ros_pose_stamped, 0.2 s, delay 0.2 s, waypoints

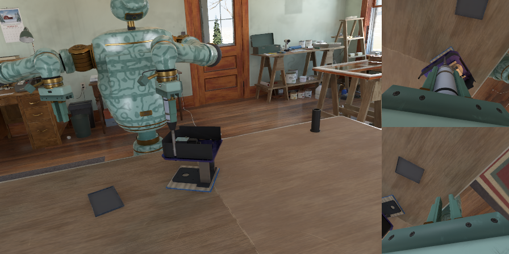R 355 -321 271, 0 0 -100, -57 -82 0, 18. L 567 48 274, 1 -2 -100, -98 -18 0, 36. Base. Camera 1404 -89 537, -91 22 -34, 27 96 -9
right_pose: {position: {x: 0.3548, y: -0.3206, z: 0.2713}, orientation: {x: -0.954, y: 0.301, z: 0.000, w: 0.000}}
right_gripper: {position: 0.0180}
left_pose: {position: {x: 0.5667, y: 0.0480, z: 0.2744}, orientation: {x: 0.767, y: -0.641, z: 0.008, w: 0.005}}
left_gripper: {position: 0.0358}
base: {forward: 0.0000, left: 0.0000, turn_left: 0.000}

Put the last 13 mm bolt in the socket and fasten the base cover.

right_pose: {position: {x: 0.3550, y: -0.3207, z: 0.2711}, orientation: {x: -0.954, y: 0.301, z: 0.001, w: 0.002}}
left_pose: {position: {x: 0.5667, y: 0.0480, z: 0.2724}, orientation: {x: 0.767, y: -0.641, z: 0.008, w: 0.005}}
left_gripper: {position: 0.0264}
base: {forward: 0.0000, left: -0.0005, turn_left: 0.000}
